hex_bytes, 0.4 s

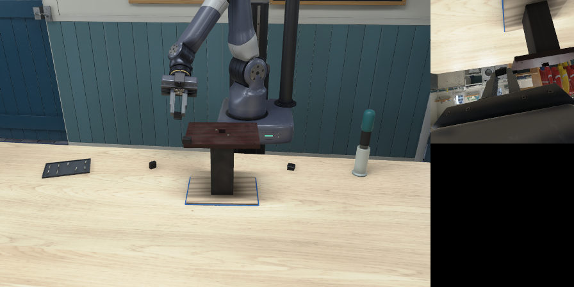R -116 428 1123, -1 57 -82, 99 10 5, 22. Base. Camera 649, 0 43 90, 100 1 0

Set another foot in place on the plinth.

77B9DF87B84A6FD97EFFF800800800
